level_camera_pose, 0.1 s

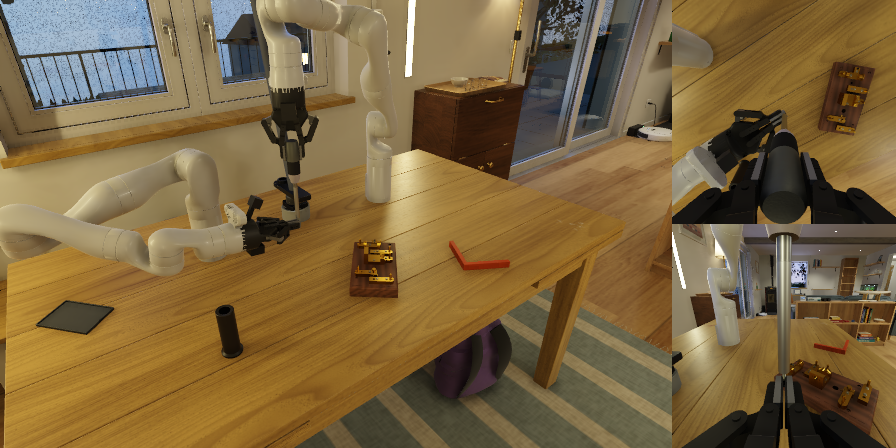R -132 513 945, 81 12 57, 57 0 -82, 1. L -113 317 959, -1 100 -2, 100 1 7, 31. Camera 687, -1 48 88, 100 3 0
R467628486581512557557500418001 L472579490499600498600501507031

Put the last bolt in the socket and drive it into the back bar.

R467628486581512557557500418000 L471579490500600498599501515000
